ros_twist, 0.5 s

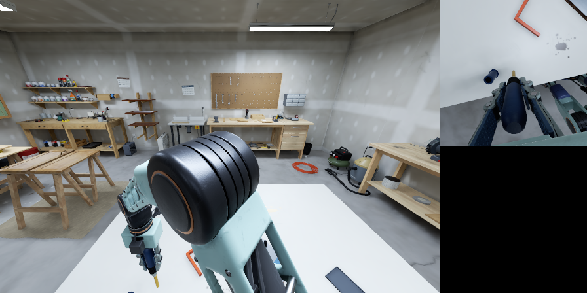R 337 374 280, 0 1 -100, 0 -100 -1, 29. Base. Camera 13 135 850, 93 0 -37, 0 -100 0

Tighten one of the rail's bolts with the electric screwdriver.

twist: {linear: {x: 0.029, y: -0.222, z: -0.025}, angular: {x: 0.00, y: 0.00, z: 0.00}}
gripper: {position: 0.015}
cmd_vel: {linear: {x: 0.000, y: 0.000}, angular: {z: 0.000}}
